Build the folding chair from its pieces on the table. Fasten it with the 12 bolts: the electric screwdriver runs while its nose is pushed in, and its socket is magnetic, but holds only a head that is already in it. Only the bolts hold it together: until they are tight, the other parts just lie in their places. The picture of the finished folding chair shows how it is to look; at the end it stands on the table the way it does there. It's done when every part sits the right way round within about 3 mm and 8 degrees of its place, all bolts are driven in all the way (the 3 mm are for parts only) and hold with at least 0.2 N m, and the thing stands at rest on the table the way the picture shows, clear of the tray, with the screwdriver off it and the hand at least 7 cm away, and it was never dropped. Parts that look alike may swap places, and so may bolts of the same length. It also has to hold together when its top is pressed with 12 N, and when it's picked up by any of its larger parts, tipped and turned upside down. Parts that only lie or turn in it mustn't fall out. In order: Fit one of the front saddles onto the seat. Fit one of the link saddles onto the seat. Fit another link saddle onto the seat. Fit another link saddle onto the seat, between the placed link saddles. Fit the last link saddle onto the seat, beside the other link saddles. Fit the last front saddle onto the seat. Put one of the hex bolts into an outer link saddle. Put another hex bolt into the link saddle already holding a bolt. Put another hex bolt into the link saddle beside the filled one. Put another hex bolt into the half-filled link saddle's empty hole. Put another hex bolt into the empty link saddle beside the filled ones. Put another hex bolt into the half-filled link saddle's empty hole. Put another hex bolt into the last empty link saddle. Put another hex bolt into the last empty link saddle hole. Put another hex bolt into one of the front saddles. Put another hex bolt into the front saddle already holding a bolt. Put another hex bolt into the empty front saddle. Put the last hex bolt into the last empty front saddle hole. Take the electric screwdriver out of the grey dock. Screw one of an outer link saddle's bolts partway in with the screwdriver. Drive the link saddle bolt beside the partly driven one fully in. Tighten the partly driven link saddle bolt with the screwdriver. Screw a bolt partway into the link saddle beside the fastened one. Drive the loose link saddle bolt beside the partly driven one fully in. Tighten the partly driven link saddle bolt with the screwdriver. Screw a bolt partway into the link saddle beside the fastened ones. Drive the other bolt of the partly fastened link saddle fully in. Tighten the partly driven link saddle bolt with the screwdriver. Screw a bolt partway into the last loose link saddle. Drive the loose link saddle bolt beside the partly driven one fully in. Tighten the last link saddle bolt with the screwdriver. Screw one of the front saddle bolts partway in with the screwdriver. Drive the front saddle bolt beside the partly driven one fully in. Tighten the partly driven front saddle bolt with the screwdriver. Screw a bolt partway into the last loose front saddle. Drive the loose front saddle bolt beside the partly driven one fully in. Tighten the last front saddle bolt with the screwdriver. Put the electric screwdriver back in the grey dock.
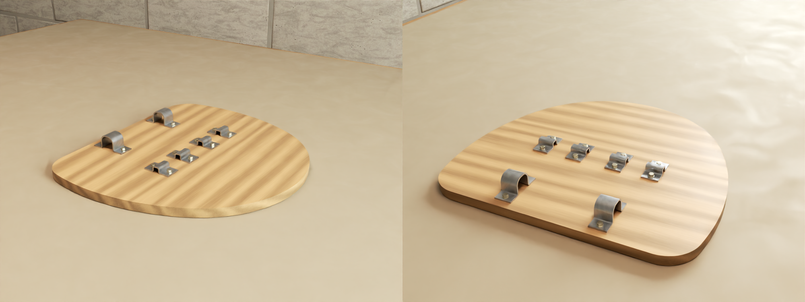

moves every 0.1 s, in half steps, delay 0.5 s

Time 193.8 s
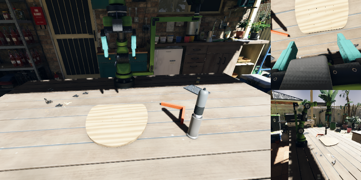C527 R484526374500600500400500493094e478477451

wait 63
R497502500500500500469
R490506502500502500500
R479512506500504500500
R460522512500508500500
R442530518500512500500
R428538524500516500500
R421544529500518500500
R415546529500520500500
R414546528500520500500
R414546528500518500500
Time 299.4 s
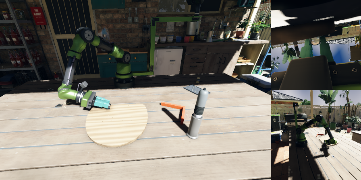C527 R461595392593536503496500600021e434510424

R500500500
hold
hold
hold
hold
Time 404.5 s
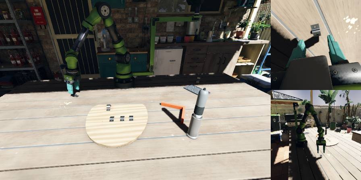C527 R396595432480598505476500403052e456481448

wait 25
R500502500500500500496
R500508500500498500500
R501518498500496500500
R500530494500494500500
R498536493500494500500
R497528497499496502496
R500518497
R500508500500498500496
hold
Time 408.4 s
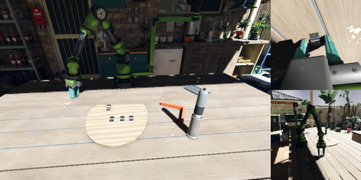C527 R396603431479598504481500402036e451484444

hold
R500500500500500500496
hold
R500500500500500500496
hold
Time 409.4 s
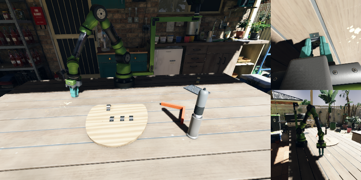C527 R396603431479598504481500402020e451484444

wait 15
R500498500
R500492500
R500484500
R503472500
R505462497500502500500
R513458488500510500500
R525462474500516500500
R541474456500526500500e544494486
R554486441500536500500
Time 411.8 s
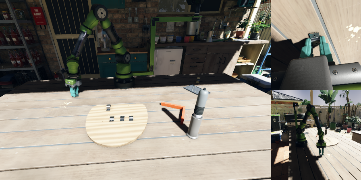C527 R396601431479598504481500402020e453482446

R564496434500542500500
R568500435501544498500
R571500432498544499500
R572500430498546499500
R571502429500546500500
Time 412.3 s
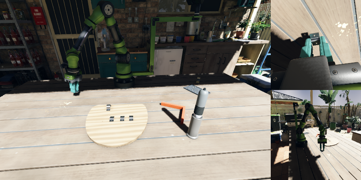C527 R403592424480598507466499406020e464480445

R569502430500546500500
R571502429498544499500
R572502427498544499500
R572502425500546500500e539534459
R569502425500546500500
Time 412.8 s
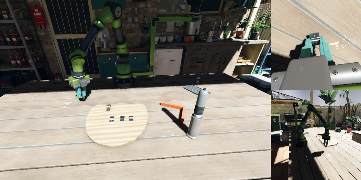C527 R422591406484598514431500427020e475484436

R568500426498544499500
R569502430498542499500
R560508441500536500500
R547516453500528500500
R529522470498518499500
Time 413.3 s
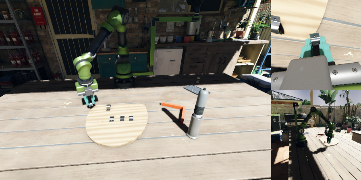C527 R441592386491598520407499462020e484492425

R516526485498510499500
R505522494
R501514498
hold
hold
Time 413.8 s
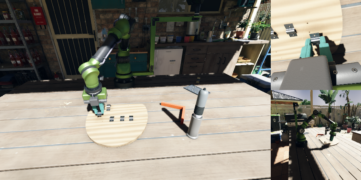C527 R456594371498598521400499494020e489500418

hold
hold
hold
hold
hold
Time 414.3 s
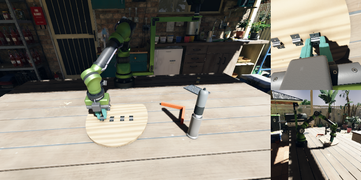C527 R457598370499598521400500497020e489502416

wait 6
R500502500
hold
R500504500500498500500
R501506498
R501508498
R500510500
R500510500500498500500
hold
R500500500500500500500
hold
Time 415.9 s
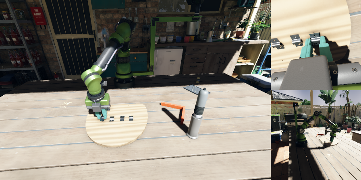C527 R458599369499598521400500496020e490502416

hold
hold
hold
hold
hold
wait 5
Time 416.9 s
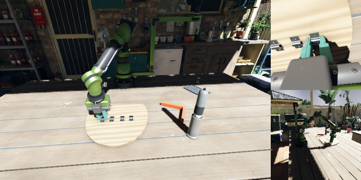C527 R457600369499598521400500495020e489503416

hold
hold
hold
hold
hold
R500500500500500500515
R500500500500500500510
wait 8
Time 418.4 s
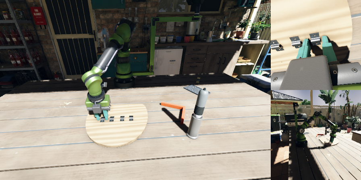C527 R457600369499598521400500495030e489503416

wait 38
R500498500
R501492498
R501482498
R500466500
R503456503499498502500
R515452510497490500500
R530454521496482499540
R546462535490472499540
R563472547486462498540
R573480556486454495540
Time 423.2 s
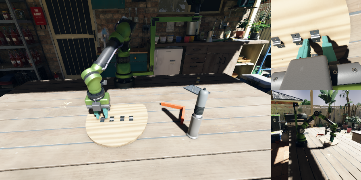C527 R458593370498598520400500495030e490499418

R579484556484450494540
R583484557484448491540
R587484555485448490536
R592482549486448488500
R595482544488448487500
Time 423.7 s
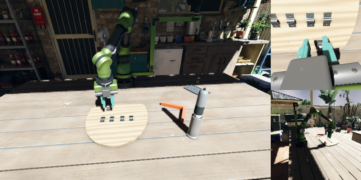C527 R469585378496599511404499471036e492485437

R599482542489450485500
R601482543489450485500
R599484548490450484500
R594484554492450482500
R592486559495452482500
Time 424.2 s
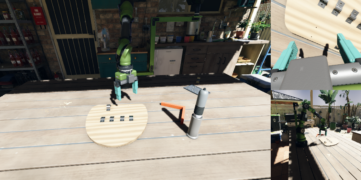C527 R493580392503600495429499429094e486475458

R589488565497452482500
R585488570499452483500
R585484570499454483500
R583482573500454482500
R578482574503452481500
